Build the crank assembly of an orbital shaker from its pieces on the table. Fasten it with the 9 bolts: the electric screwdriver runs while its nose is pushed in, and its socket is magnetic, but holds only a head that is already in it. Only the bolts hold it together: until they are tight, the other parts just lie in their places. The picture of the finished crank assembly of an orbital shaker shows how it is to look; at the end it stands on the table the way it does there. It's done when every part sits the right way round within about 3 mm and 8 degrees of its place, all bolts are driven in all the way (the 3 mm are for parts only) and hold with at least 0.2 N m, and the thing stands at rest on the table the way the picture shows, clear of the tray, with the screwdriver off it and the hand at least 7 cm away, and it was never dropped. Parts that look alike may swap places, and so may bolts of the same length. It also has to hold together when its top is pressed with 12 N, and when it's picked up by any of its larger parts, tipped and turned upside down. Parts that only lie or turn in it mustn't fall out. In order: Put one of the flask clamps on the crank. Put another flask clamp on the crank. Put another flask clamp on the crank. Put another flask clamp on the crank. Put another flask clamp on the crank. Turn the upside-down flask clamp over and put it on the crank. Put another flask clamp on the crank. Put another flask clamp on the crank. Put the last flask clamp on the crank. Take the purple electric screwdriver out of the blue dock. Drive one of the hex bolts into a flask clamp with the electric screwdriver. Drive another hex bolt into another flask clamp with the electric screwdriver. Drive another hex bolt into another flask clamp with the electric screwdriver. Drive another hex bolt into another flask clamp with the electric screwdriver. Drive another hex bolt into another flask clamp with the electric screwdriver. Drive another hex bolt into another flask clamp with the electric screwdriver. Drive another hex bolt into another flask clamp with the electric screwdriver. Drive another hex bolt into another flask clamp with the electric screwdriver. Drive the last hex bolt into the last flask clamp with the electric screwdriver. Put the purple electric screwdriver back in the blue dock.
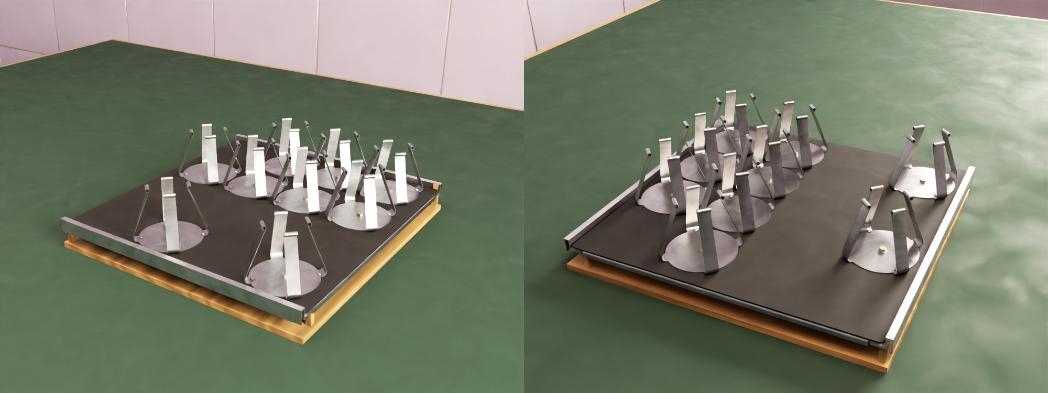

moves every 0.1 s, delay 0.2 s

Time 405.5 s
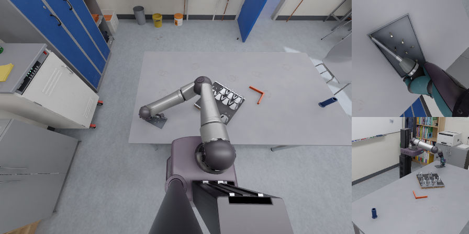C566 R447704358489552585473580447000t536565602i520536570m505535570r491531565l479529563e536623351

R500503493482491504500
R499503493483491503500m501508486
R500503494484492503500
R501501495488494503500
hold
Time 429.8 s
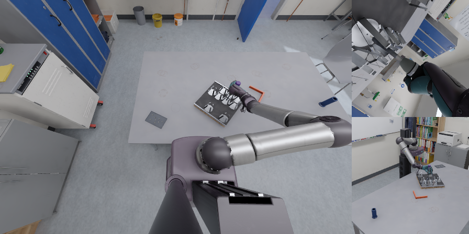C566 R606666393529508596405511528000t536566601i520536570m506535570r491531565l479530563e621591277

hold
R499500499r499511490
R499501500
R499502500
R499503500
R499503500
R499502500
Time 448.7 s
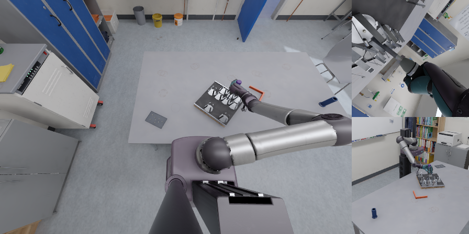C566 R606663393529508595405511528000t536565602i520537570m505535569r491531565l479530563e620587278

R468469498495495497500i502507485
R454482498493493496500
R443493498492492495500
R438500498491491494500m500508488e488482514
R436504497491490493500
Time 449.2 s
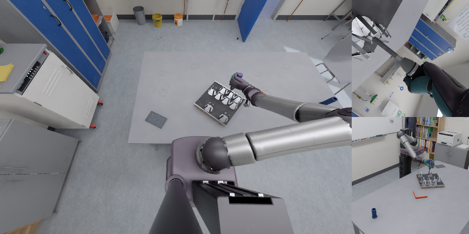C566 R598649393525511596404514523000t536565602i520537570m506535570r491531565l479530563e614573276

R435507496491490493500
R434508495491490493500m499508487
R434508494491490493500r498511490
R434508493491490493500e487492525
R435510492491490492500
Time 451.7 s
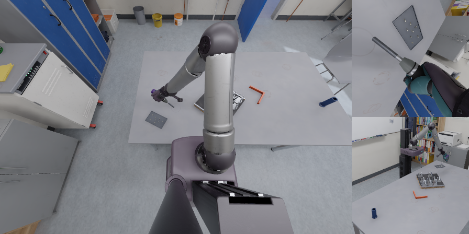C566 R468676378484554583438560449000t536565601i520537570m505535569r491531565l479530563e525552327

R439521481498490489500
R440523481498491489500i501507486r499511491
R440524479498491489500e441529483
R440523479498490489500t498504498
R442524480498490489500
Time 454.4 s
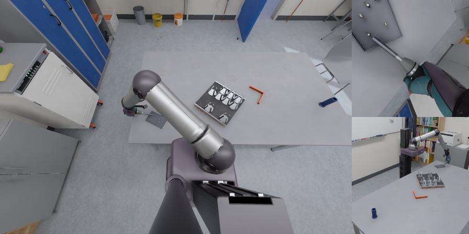C566 R417704363481563575478572434000t536565602i520537570m505535569r491531565l479530563e476580316

Rr498511490
hold
hold
hold
Rt498504498
hold
hold
hold
Rt499504497
Rm501507488
Rr499511490
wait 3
Ri502507486
Rm500507488
hold
R502499501500501500500
R504500502500503500500
R507501504500504499500
R508501505499505499500
R507502504t498503498m499507488
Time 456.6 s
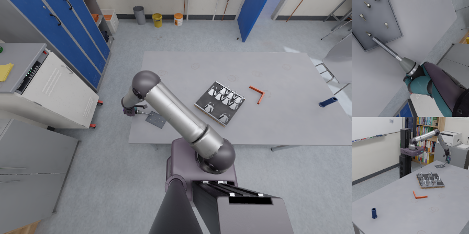C566 R417704364482563575478572434000t536565601i520537570m506535569r491531565l479530563e476580316

R507502502
R507502500
R509500499
R513499498500500500500r499511491
R517499498
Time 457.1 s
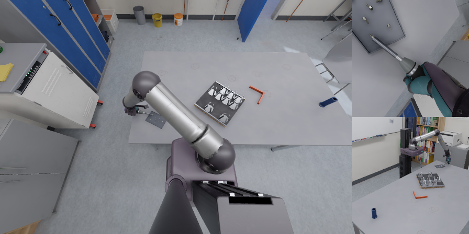C566 R420705365486564576476572435000t536565601i520537570m505535569r491531565l478530563e476581316

R520499498
R522499498
R523499497m500507488
R524499496t498503499
R523499495
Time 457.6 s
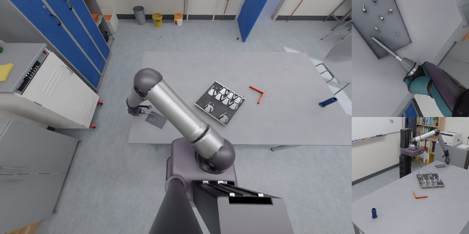C566 R426705365486564576476572435000t536565601i520537570m505535569r491531565l478530563e478578317

R522499493
R521498491500500501500
R520497489500500502500
R520494489500500503500r499511490
R520494489500500504500t498504498
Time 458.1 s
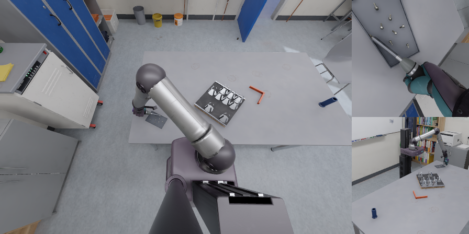C566 R435706363486564576476572435000t536565602i520537570m505535569r491531565l478530563e481574318

R520494489
R520496490500500503500i501507486m501507488
R518497490
R515498492
R511498494
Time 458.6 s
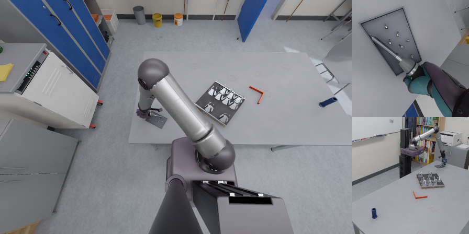C566 R442704359483563576473571435000t536565602i520537570m505535569r491531565l479530563e484570317

R508500495
R505500496497499500500
R502501496493497501500m500507488
R500502496489495502500t498504497
R500502495486494502500
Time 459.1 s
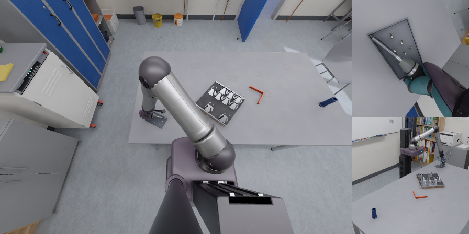C566 R446704357483563576473571435000t536565602i520537570m506535569r491531565l479530563e485568318

R500501495487494502500
R501499496490495503500t498504498
R500498497494497502500m499507488
R499497498498499501500
R498496500505502500500
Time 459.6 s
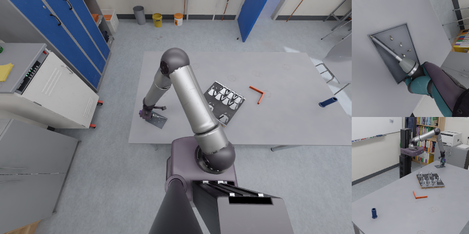C566 R446705355477573564477559423000t536565601i520537570m506535569r491531565l478530563e501572332

R496493502511505499500
R495491504514507498500
R495490504514507498500
R497492503510505499500
hold
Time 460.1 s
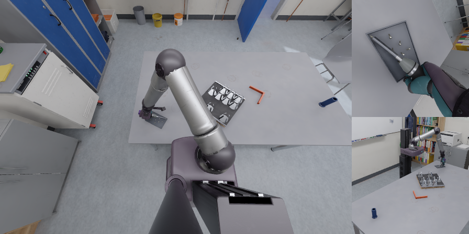C566 R445704355479569569475565428000t536565602i520537570m505535569r491531565l478530563e494569326

hold
Rm500507488r498511490
hold
hold
hold
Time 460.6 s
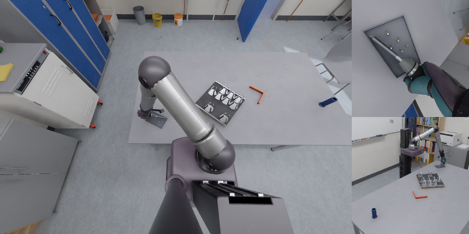C566 R444702357483563576472571435000t536565602i520537570m505535569r491531565l478530563e484567317

hold
hold
Rm501508488
hold
hold
Ri502507486
hold
Rr499511490
hold
Rm500507488
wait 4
Rm499507488
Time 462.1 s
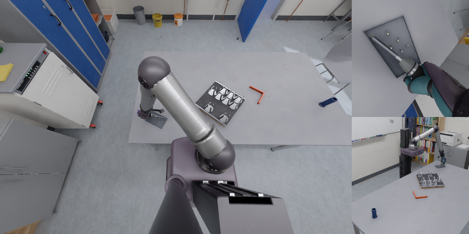C566 R444702357483562576472571435000t536565602i520537570m505535569r491531565l478530563e484567316

hold
hold
hold
hold
hold
Rr499511491
hold
hold
Rm500508488
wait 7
Rm501507488
hold
hold
hold
Rr499511490
hold
Rm500507488
hold
hold
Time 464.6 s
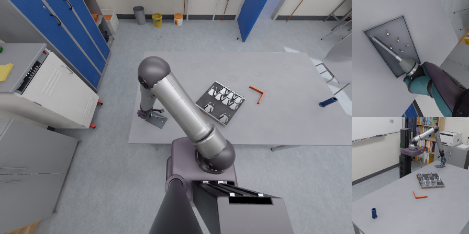C566 R444702357483562576472571435000t536565602i520537570m506535569r491531565l479530563e484567316

R501498499
R502493500500501500500r498511490
R504487502500502500500i501507485m499508488
R513479507500505502500
R523473514500509504500
R536471522500513506500
R545471528501517508500
R550474531502519509500t498505497
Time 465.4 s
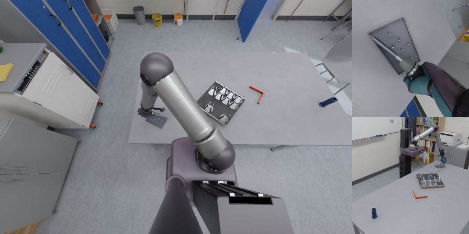C566 R447697359485562577468571437000t536565602i520537570m505535569r491531565l478530563e488563316

R553475531502520509500
R554477530503519509500
R556478529503520509500m500507488
R557479528504520509500e536487507
R556479528504520508500
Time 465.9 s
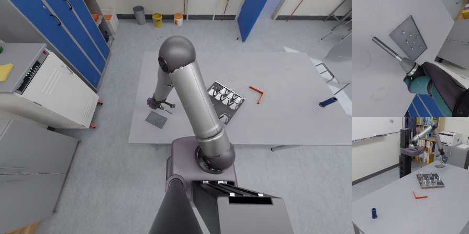C566 R467687371498559581445567450000t536565602i520537570m505535569r491531565l478530563e503554320

R556479527505519508500i502507486
R557480525506520508500r499511490
R558481523506520507500
R559481521506520507500t498504498m501508488e528492500
R559481520507520507500
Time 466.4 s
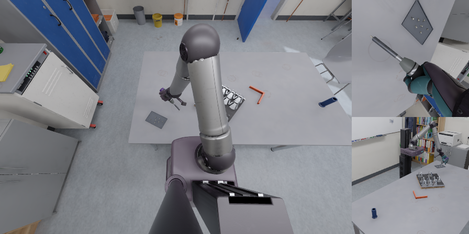C566 R490679383514554583426562472000t536565602i520537570m505535569r491531565l478530563e516550321

R560480519507520507500
R560480518508520506500
R561481516508520505500
R561482515508520505500
R562482514509520505500m500507488
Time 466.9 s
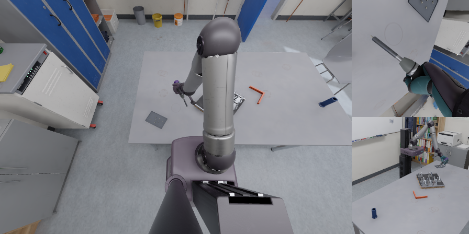C566 R514671391532548582417555501000t536565602i520537570m506535569r491531565l479530563e526546321

R563483513509521505500e517499500
R564484513510521504500
R564484512510522503500
R564484511510522502500
R563484510511523502500m499508488
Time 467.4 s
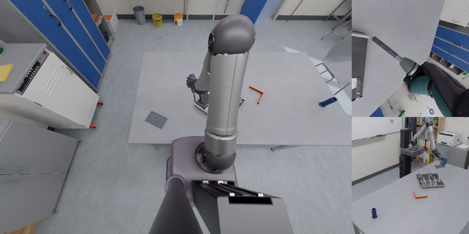C566 R540664397552541575418547531000t536565602i520537570m506535569r491531565l479530563e533545320

R564483509511523501500r499511491e508506506
R564484508512524501500
R565484506512525500500
R565485504513526499500
R565485503513526498500
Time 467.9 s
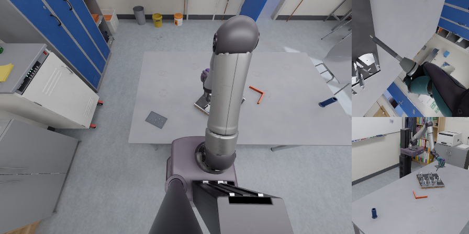C566 R567658401573531561432538562000t536565602i520537570m505535569r491531565l478530563e536547322

R564486503513527496500
R564487502513528495500e497521519
R562488503514529494500
R561489503513530493500t498502499i501507486m500507488
R555495503512528493500t499501499
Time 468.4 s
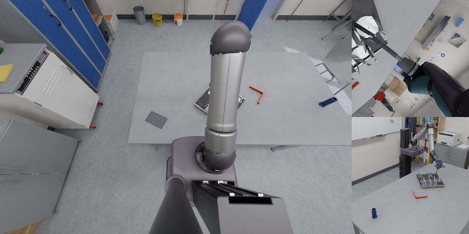C566 R594652402592519535461526588000t536565602i520537570m505535569r491531565l478530563e535553328

R547503504510525493500t499500500
R532516503507518495500
R518527501504511497500t498502499
R506534500
R501535499m501508488e506531515
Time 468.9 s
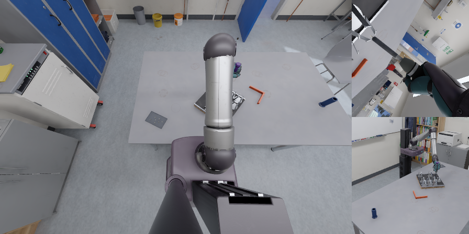C566 R616651402600507501498513599000t536564602i520537570m505535569r491531565l478530563e535566338

R499530499t498503498
R499523499t497503498
R500513499501500501500
hold
Rt499502499r498510490
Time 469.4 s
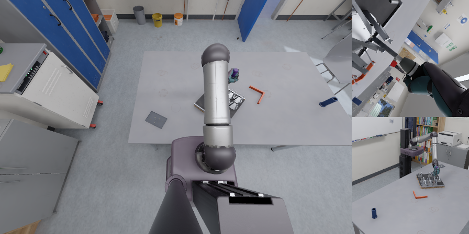C566 R617664402600505496503511599000t535564602i520537570m506535569r491531565l478530563e536577344

Rt500501500
Rm500508488
Ri502507486
hold
Rt498502499
hold
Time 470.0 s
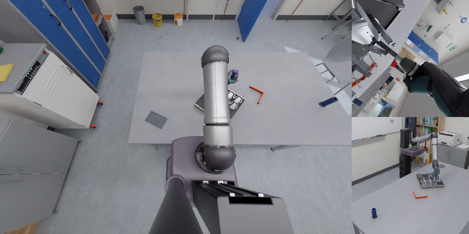C566 R617665402600505496503511599000t536564603i520537570m506535569r491531565l478530563e536579345

hold
Rt499502499
Rm499508488
Ri501507486r499511491
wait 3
Rt498502499
hold
Rm500508488
R500500500501500502500t498503498
R500502500
R500504500t497503498
R500505499t497503498
R500504499t499502499m501508488
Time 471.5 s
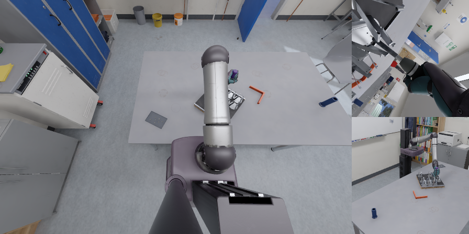C566 R617666402600506496503510599000t535564602i520537570m505535569r491531565l478530563e537579345

R501503499t500501500
R501501498
Rr499511490
R501499498
Rt498502499
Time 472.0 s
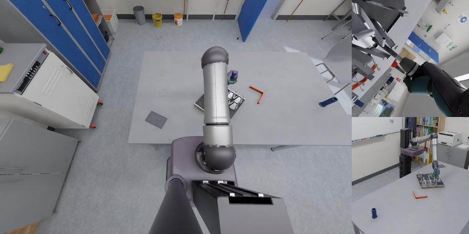C566 R617668402600507496503510599000t536564603i520537570m506535569r491531565l478530563e537580345

R501498500t498503498
R500498501m500508488
R499499501t498503498
R498499500t498503498i501507487
R498499499
R498499498
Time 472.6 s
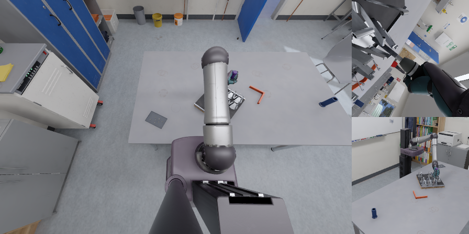C566 R617667402600506496503510599000t535564602i520537569m506535569r491531565l478530563e537580345

R500499497t498504499
hold
Rt499502499m499507488
Rt499501499
R500499499
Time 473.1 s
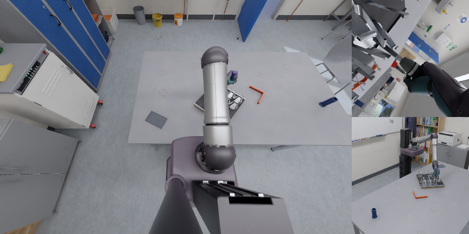C566 R617668402600506497503510599000t535565603i520537570m506535569r491531565l479530562e537580345

hold
hold
hold
Ri502507486
Rm500508488
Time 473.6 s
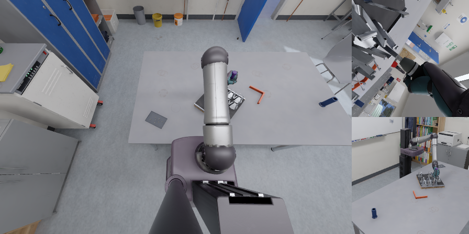C566 R617668402600507496503510599000t535564603i520537570m505535569r491531565l479530562e537580345

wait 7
Rm501508488
Rr498511491
hold
hold
hold
R500500499
R501502499i501507486
Rm500507488
R501502499
R500502499
R500502500
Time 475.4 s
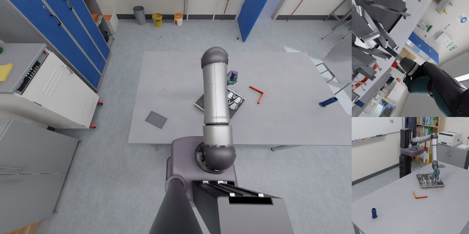C566 R617668402600507496503510599000t535564603i520537570m506535569r491531565l479530562e537581345

hold
R500502501m499508488
R500501499
R502500497
hold
hold
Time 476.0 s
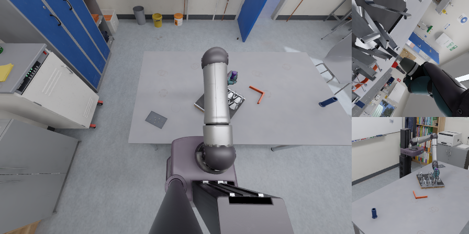C566 R617669402600507497503510599000t535564603i520537570m505535569r491531565l478530562e537581346

R500500498r499511490
R498500499m500508488l499510487
R497500499
hold
R499500500l500510487
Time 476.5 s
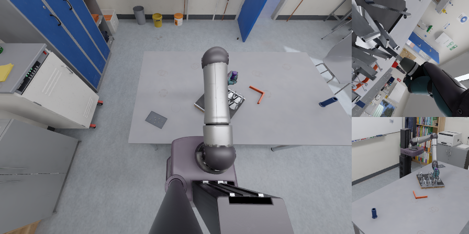C566 R617669402600508496503510599000t535564603i520537570m505535569r491531565l478530562e537581345

R502500500
R503500501m501508488
hold
R502499500
R501499499
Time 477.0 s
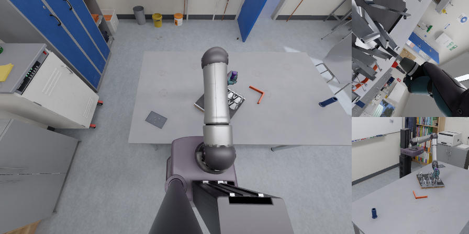C566 R617669402600508497503510599000t535564603i520537570m506535569r491531565l478530562e537581346

hold
R500499499r499511491
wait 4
Rm500508488
hold
Re477511503
Rl501510487
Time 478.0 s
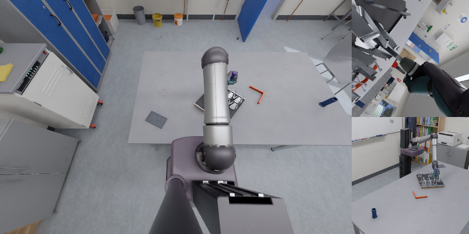C566 R617669402600507497503510599000t535564603i520537570m506535569r491531565l478530562e537581345

R500499499
hold
Rm499507488l500510487
hold
hold
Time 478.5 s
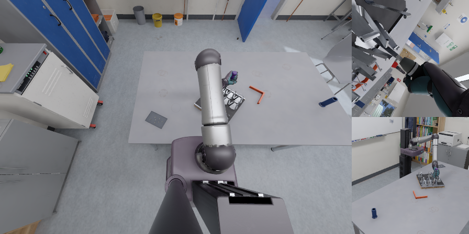C566 R617669402600507497503510599000t535564603i520537570m506535569r491531565l479530563e531583346

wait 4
Rm500508488
hold
Rr498510490
R500499498
hold
R500500498
R499500498l499510487
R498501498
hold
Rm501508488r499511491
R501501499
R503501499l500510487
R504500498
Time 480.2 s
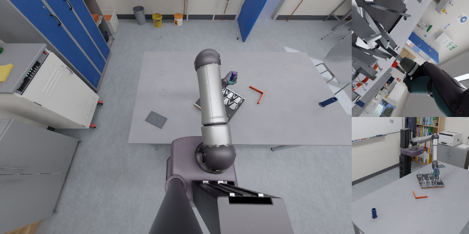C566 R617669401600507496503510599000t535564603i520537570m506535569r491531565l478530562e531583346

R503500498
R501500500
R499499501
R498499502
Rm500508488
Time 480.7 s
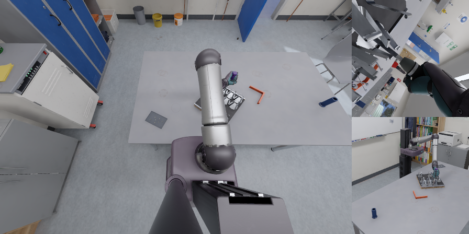C566 R617669401600508496503510599000t535564603i520537570m506535569r491531565l478530562e531583346

R499500499
R500500496
hold
hold
R502499499m499507488
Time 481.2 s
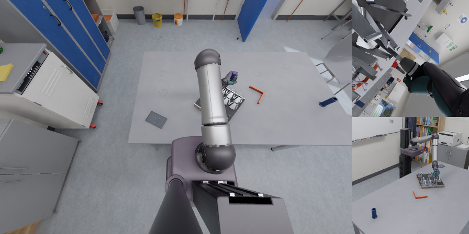C566 R617669401600507497503510599000t535564603i520537570m506535569r491531565l478530562e531583346

R502499501
R502500502
hold
hold
R501499499
R500499499m500508488
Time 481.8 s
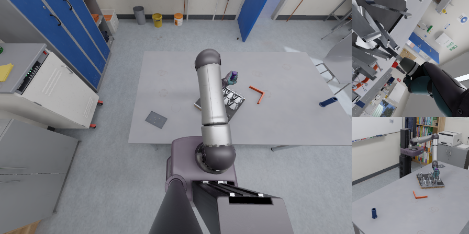C566 R617669402600507496503510599000t535564603i520537570m505535569r491531565l478530563e531583346

hold
Rl501510487
hold
hold
Rl500510487
Rm501508488
hold
Re483511502
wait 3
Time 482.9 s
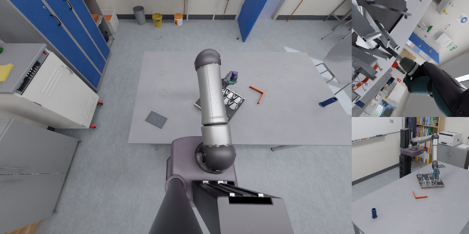C566 R617669402600507497503510599000t535564603i520537570m506535569r491531565l479530563e530583346

hold
Rm500508488
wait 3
Rm499508488
hold
hold
R501500499l499510487
R500502499
R500504498
R500506498
Rm500508488
